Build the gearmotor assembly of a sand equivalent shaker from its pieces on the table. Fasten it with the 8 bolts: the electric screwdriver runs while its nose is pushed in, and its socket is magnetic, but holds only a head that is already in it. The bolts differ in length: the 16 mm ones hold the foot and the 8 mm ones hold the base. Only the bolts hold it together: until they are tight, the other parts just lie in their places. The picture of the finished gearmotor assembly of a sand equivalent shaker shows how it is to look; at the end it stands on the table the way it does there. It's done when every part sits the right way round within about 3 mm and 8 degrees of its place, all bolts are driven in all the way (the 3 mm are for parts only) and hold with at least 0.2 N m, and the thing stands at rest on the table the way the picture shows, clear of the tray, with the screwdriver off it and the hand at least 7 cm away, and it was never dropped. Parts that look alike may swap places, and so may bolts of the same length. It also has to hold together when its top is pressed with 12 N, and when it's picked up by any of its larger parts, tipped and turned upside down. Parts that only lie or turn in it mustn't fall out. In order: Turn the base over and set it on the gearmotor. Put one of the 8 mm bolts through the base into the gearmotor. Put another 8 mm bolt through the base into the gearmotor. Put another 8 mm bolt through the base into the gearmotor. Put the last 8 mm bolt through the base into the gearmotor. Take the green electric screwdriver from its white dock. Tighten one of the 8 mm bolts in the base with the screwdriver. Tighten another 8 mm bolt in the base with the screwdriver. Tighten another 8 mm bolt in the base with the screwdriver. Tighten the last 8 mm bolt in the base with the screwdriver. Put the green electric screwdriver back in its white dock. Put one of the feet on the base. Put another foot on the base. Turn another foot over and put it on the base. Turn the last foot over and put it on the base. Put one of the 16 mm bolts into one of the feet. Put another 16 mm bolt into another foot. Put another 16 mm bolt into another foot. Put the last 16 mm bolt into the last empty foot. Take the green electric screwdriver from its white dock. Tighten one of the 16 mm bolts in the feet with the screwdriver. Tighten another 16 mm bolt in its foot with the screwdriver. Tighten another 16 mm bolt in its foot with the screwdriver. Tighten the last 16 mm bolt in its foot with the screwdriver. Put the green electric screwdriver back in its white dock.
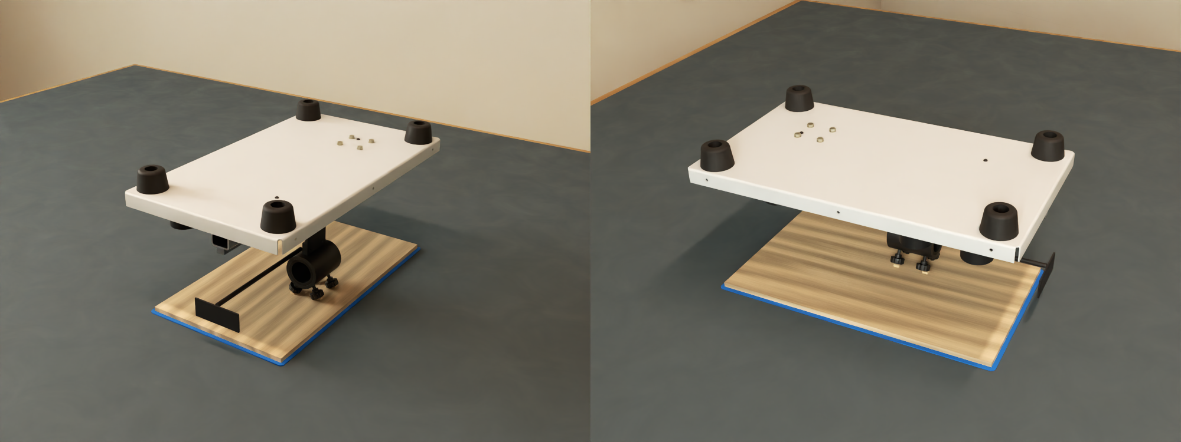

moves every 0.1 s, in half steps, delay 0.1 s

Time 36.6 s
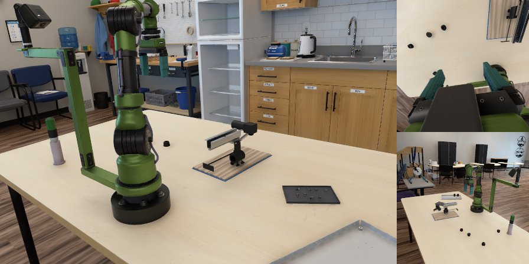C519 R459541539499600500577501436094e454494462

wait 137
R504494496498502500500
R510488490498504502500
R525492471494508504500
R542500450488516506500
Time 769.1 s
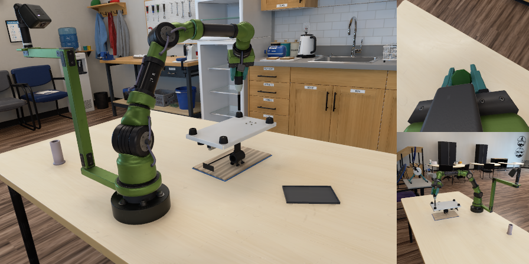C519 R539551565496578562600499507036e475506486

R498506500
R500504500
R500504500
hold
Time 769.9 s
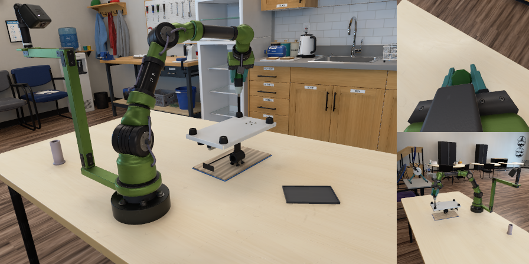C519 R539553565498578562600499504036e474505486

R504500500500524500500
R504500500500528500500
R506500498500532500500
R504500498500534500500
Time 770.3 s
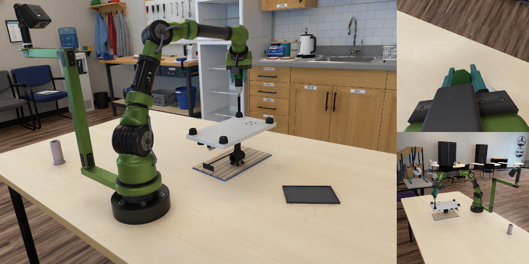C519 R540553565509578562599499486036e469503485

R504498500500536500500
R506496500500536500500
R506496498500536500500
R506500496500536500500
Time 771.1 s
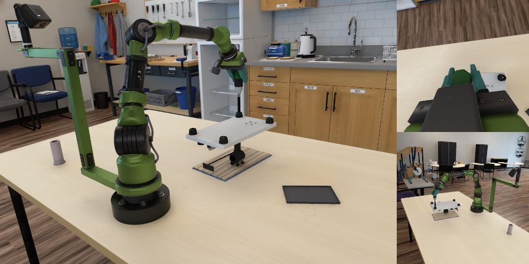C519 R542553564540579547577499436036e456504490

R506498496502538500500
R504500496500536500500
R502498496500534500500
R502500496500524500500
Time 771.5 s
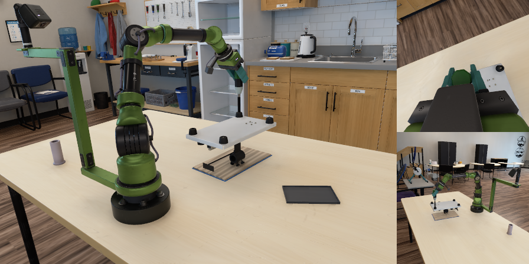C519 R543553562551578535556500417036e450509496

hold
hold
R500500500
hold
hold
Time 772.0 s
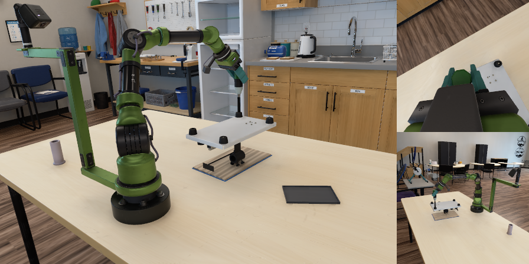C519 R543553562554578531550500414036e450510497

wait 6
R500498498
hold
R500502498
R500506500
R500508500
R500510500
R500510500
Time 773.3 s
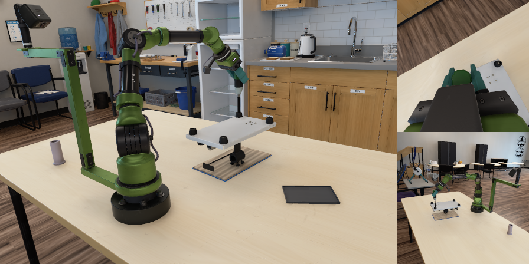C519 R543553562554578531550500414036e449509497

R500510500
R500508502
hold
hold
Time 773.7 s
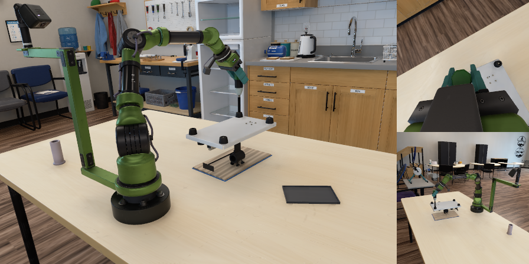C519 R543554562554578531550500414036e450509497

hold
R498508498
hold
R498510498
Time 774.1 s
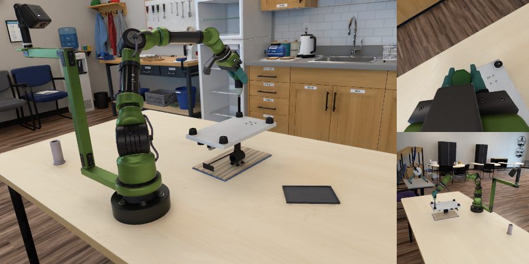C519 R543554562554578532550500414036e449509497

R502510500
hold
R500508500
R498508502
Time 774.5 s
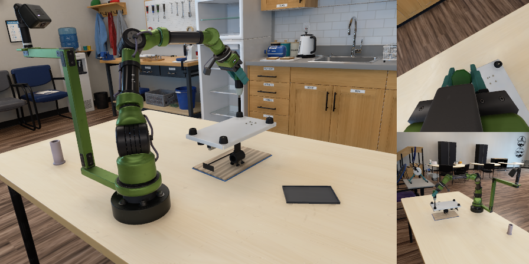C519 R544554562554578531550500414036e450509497

hold
R498506504
R496508500
hold
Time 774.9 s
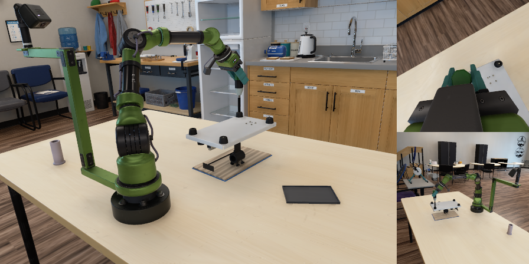C519 R544554562554578532551500414036e449509497

R496508500
R502508500
hold
hold
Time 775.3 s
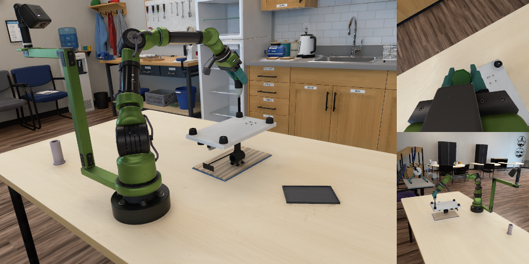C519 R543554562554578531551500414036e449509497

hold
hold
hold
hold
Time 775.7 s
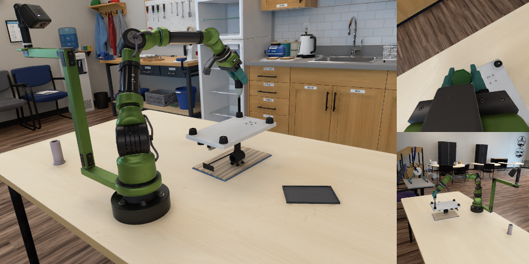C519 R543554562554578531550500414036e449509497

hold
hold
hold
hold
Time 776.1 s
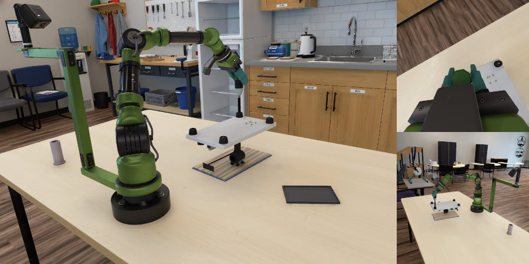C519 R543554562554578531550500414036e449509497

hold
hold
hold
hold
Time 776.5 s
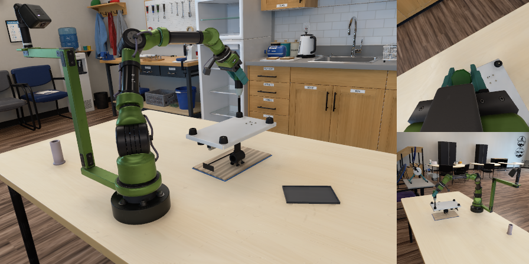C519 R543554562554578531550500414036e449509497

hold
hold
hold
hold
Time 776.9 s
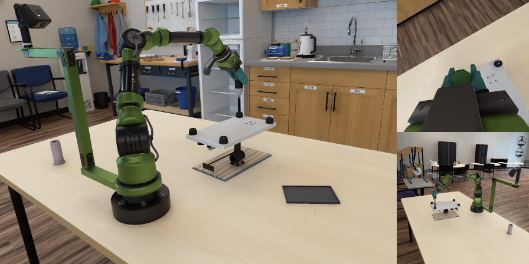C519 R543554562554578531550500414036e449509497

hold
hold
hold
hold
hold
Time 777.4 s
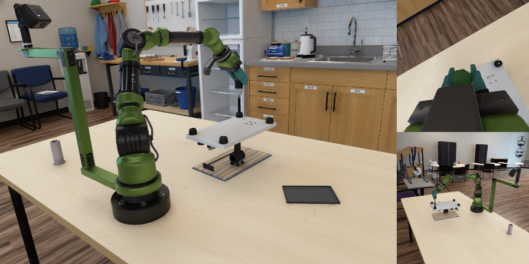C519 R543554562554578531550500414036e449509497

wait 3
R500510500
hold
R498510500
hold
hold
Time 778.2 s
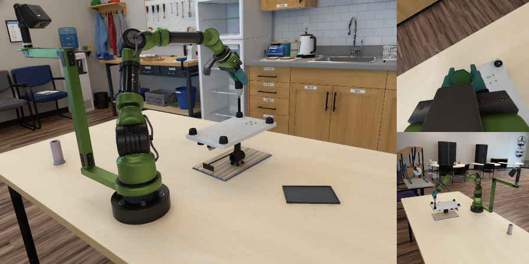C519 R543555562554578531550500414036e449509497

R500510500
hold
hold
hold
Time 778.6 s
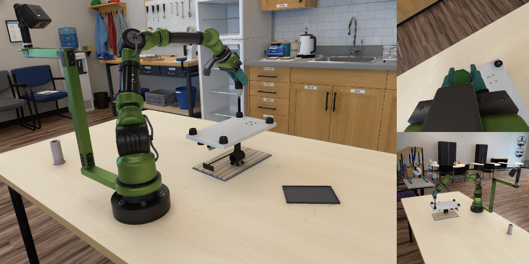C519 R543555562554578531550500414036e449509497

hold
hold
R500510500
hold
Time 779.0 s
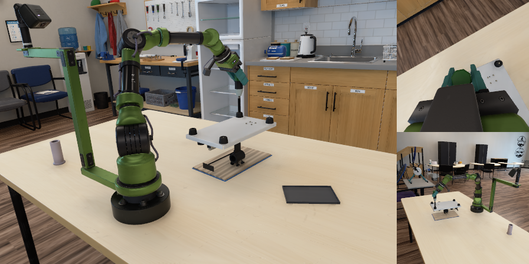C519 R543555562554578531550500414036e449509497

hold
hold
hold
R500510500
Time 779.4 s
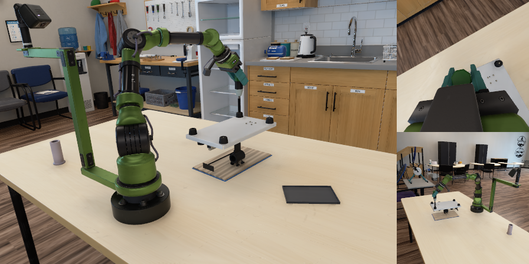C519 R543555562554578531550500414036e449509497

hold
hold
hold
hold
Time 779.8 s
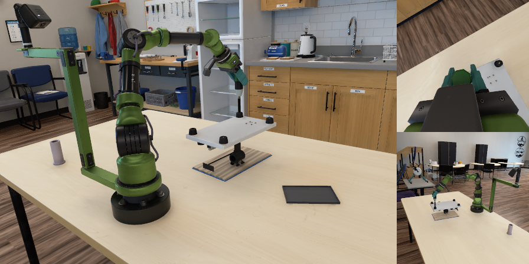C519 R543555562554578531550500414036e449509497

hold
R500510500
hold
hold
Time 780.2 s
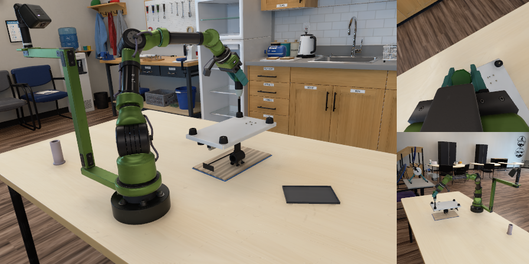C519 R543555562554578531550500414036e449509497

hold
hold
hold
hold
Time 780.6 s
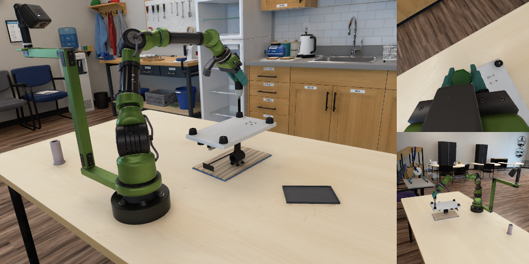C519 R543555562554578531550500414036e449509497

R500510500
hold
hold
hold
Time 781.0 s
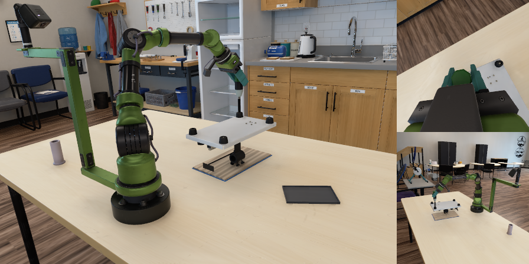C519 R543556562554578532551500414036e449509497

hold
hold
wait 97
R500502500
R500492500
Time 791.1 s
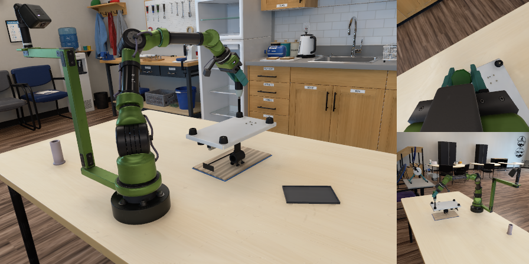C519 R543555562554578532550500414036e449509497

R504474498
R510450492
R525440475
R542454458e524490487
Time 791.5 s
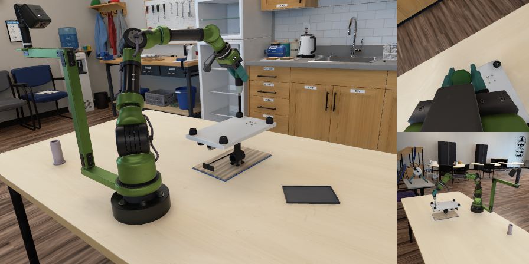C519 R545548560553579531550500414036e452508495

R556472446
R564486438
R564498436
R562508436
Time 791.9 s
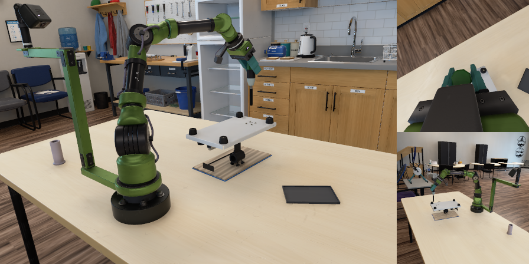C519 R557543548554578531551500414036e460506491

R552514444
R538516457
R523518473
R511520486
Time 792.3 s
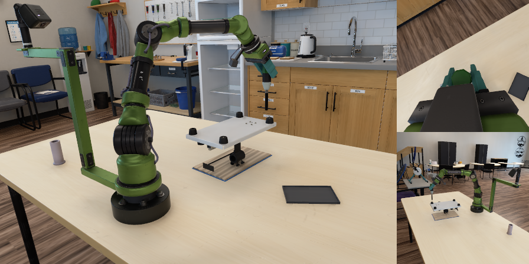C519 R568547537554578531550500414036e465505489

R506516494
R502512498
R498508500
hold
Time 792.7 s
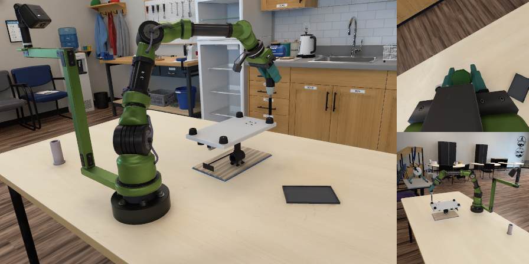C519 R569550536554578531550500414036e465505489

hold
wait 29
R500500500
R500502502
R500506502
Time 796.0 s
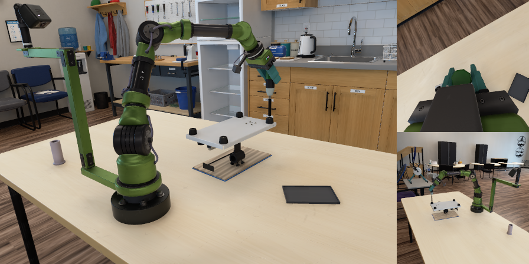C519 R569551536554578531550500414036e465505489

R500508502
R500506500
R500504500
hold
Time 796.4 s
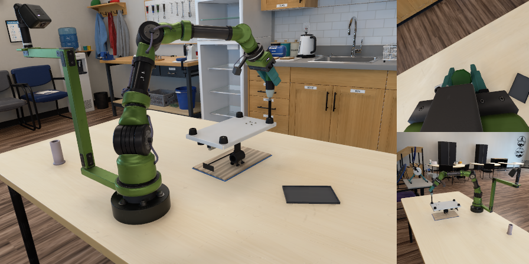C519 R569552536554578531550500414036e465505489

R500500500
R500500500500498500500
R498502500500492500500
R498502502500486500500
R498502502500480500500
